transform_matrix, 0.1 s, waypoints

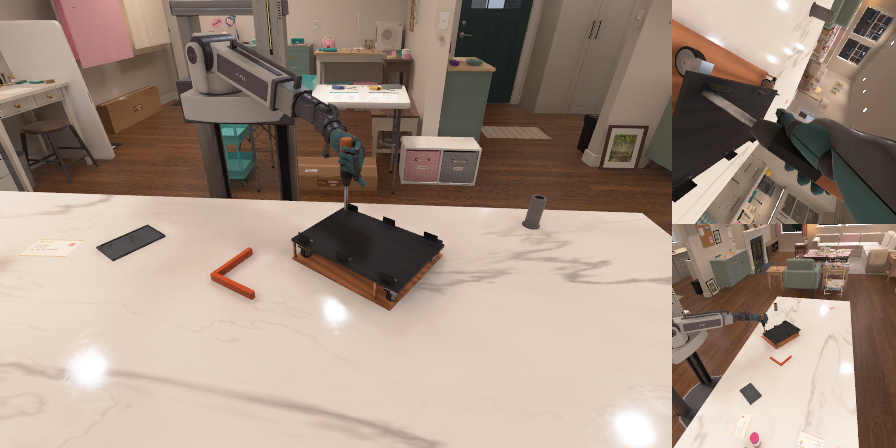R 554 482 201, 93 -23 -28, 21 97 -11, 0, tips 65 96 78, 21 42 86, 5 34 79, -11 32 74, -28 39 72. Base. Camera 1411 545 573, -85 -8 -52, -9 100 -1
matrix: -0.294 0.208 0.933 0.554 -0.046 0.972 -0.231 0.482 -0.955 -0.110 -0.276 0.201; gripper: 0.000; thumb: 0.065 0.096 0.078; index: 0.021 0.042 0.086; middle: 0.005 0.034 0.079; ring: -0.011 0.032 0.074; little: -0.028 0.039 0.072
base: 0.000 0.000 0.000

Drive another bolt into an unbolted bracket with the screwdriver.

matrix: -0.291 0.209 0.933 0.555 -0.046 0.972 -0.232 0.482 -0.956 -0.110 -0.273 0.195; thumb: 0.064 0.095 0.080; index: 0.021 0.041 0.082; middle: 0.005 0.034 0.074; ring: -0.011 0.032 0.070; little: -0.028 0.038 0.069
base: -0.001 0.001 0.000
